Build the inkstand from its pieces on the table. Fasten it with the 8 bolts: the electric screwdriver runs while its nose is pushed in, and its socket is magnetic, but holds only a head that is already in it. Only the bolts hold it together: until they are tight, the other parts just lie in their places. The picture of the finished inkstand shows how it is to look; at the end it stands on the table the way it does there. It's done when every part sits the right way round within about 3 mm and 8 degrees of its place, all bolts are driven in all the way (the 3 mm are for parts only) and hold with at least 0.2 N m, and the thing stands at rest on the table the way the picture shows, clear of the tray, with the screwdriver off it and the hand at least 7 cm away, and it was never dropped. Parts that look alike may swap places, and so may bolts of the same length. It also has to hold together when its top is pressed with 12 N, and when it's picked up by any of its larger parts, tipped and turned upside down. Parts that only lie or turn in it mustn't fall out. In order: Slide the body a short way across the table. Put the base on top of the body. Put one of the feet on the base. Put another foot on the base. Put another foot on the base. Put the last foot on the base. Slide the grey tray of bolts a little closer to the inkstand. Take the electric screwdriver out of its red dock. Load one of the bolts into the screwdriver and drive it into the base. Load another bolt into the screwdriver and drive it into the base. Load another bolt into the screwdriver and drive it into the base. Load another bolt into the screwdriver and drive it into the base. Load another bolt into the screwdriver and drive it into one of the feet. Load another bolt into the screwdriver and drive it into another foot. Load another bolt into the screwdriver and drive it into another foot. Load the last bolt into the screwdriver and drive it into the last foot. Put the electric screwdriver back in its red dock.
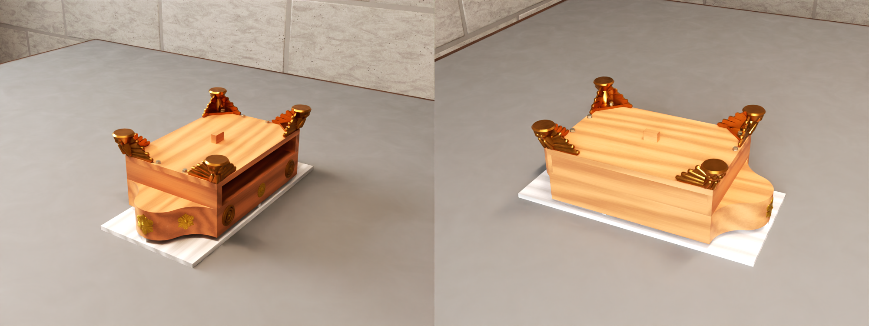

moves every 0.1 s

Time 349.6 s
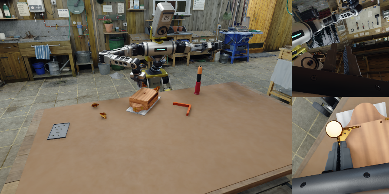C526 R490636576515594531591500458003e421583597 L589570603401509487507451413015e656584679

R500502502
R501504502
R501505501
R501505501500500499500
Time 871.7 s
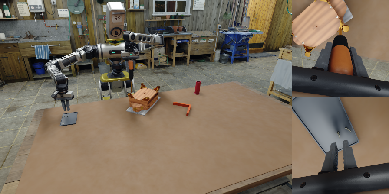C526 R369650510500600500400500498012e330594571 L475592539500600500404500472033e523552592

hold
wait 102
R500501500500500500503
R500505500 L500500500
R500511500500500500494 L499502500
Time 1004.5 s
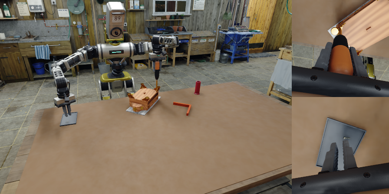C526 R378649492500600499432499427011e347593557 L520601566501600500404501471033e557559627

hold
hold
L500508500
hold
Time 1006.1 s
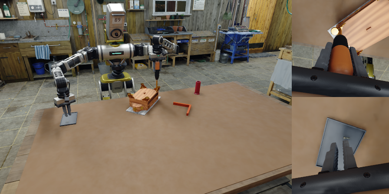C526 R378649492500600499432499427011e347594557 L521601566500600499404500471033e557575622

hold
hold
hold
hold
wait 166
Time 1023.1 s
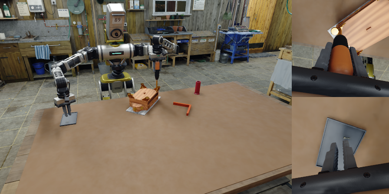C526 R378649492500600499432499427011e347594557 L521601566500600499404500471033e557575622

hold
hold
hold
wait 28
R500501500501498500500 L500506499
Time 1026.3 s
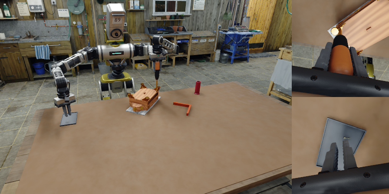C526 R378649492500600499432499427011e347594557 L521601566500600499404500471033e557575622

R499501499501494500500 L500505499
R498501498500488500500 L500502499e501496503
R497501498500480500500 L500497500
R496501497500472500500 L500490500e500489502
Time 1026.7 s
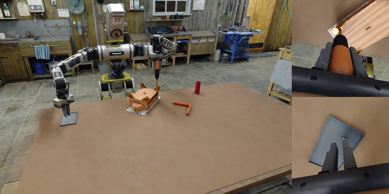C526 R377650491500600500451500413011e347594557 L521600566500600500404500471033e557573622

R495501497500466500500 L500481499e498483501
R494501498500462500500 L497471499e496476499
R494501498500461500500 L491470499e493474497
R495500497500462500500 L484472497e490471494
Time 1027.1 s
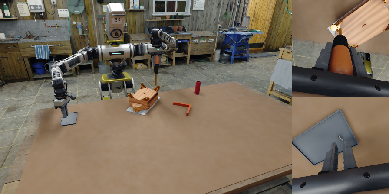C526 R375650490500600500505500400011e347593557 L518589566500600500404500471033e555564621

R496501498500466500500 L474478494e486471491
R497500497500472500500 L465484492e483469488
R497501498500480500500 L458492491e479469487
R498500499500488500500 L453496490e475471485
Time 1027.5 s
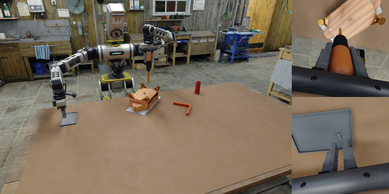C526 R374650489500600500541500409011e348593557 L502584562500600500404500471033e547551616

L451499489
L450499488
L451500487
L452500487e468490476
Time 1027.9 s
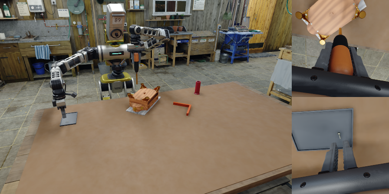C526 R373650489500600500543500409011e348593557 L484584557500600500404500471033e535545606

L452502487
L451502488
L451501488
L454499489
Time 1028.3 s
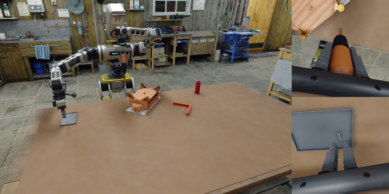C526 R373650489500600500542500409011e348593557 L460585551500600500404500472033e519542596

L459500490
L467501492
L478500495
L487498497
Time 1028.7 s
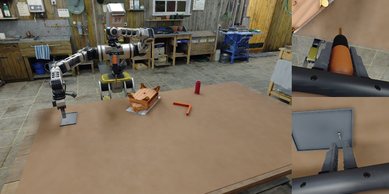C526 R373650489500600500542500409011e348593557 L447585549500600500404500472033e505542591

hold
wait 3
L500499500
hold
hold
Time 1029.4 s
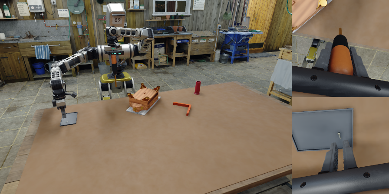C526 R373650489500600500542500409011e348593557 L447585548500600500404500472033e504542591

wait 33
R500500500500500500503
R500502500
R500507500500500500494
R499513501
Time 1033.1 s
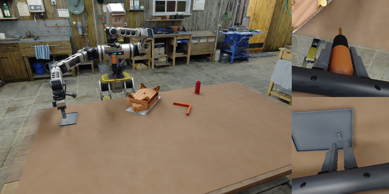C526 R373651489500600500542500409007e348593557 L447585548500600500404500472033e504542591

R499518501
R499518501
R499515501
R499511501
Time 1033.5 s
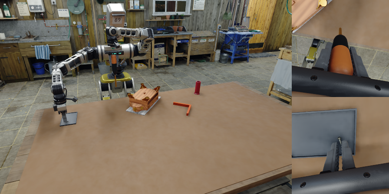C526 R373658489500600500542500409008e348596557 L447585548500600500404500472033e504542591

R500507500
R501503499
hold
R500500500
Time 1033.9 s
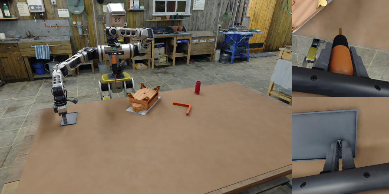C526 R373660489500600500542500409008e349597557 L447585548500600500404500472033e504542591

R500500500499500500492
hold
hold
hold
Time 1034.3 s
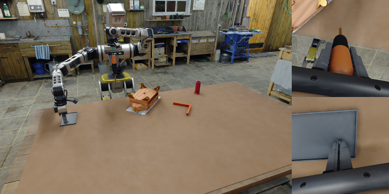C526 R373660489500600499542499409001e349597557 L447585548500600500404500472033e504542591

hold
hold
hold
R500499500
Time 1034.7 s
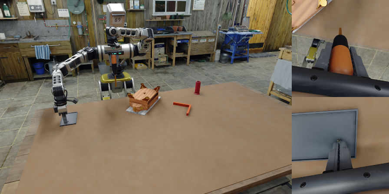C526 R373661489500600499542499409001e349597557 L447585548500600500404500472033e504542591

R500498500
R500496500
R500494501
R500494501
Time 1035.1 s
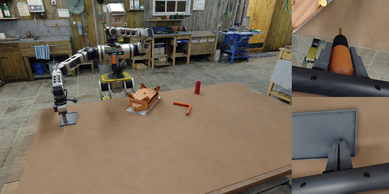C526 R373659489500600499542499409002e348596557 L447585548500600500404500472033e504542591

R500495500
R500497499
hold
hold
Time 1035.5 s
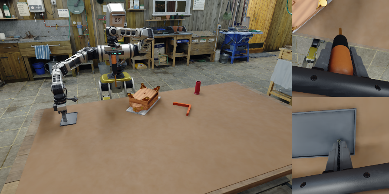C526 R373658489500600499542499409002e348596557 L447585548500600500404500472033e504542591

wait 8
R500499500
R500496500
R500492501
R503487503500500498500
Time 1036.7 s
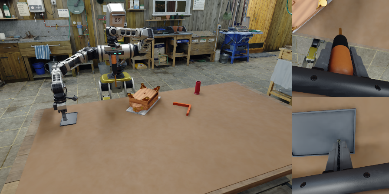C526 R373655489500600499542499409002e348595557 L447585548500600500404500472033e504542591

R507483506501501496500
R515482512501502492500
R523483517501503487500
R531487525502505482500
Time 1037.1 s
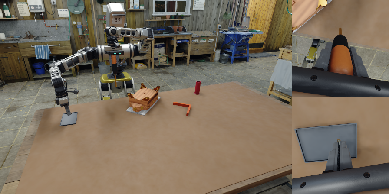C526 R381648495515599500538494408002e343594560 L447585548500600500404500472033e504542591

R538491531503506478500
R542493534503507476500
R543493535504507475500
R543491536505506475500
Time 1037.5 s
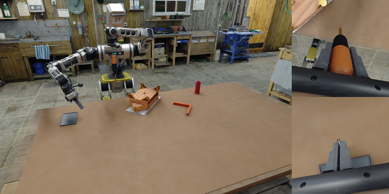C526 R399645510548588501526487404002e333597568 L447585548500600500404500472033e504542591

R542489535505506475500
R542488534505505475500
R542489534506505474500
R542490534507505474500
